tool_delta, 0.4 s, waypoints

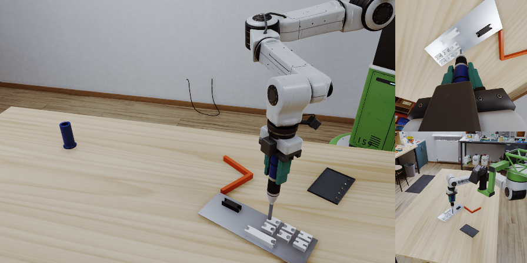R 193 546 672, 0 100 -1, -51 1 86, 33. Base. Camera 721, 0 53 85, 100 0 0

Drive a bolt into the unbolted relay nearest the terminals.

R499500503500499500482
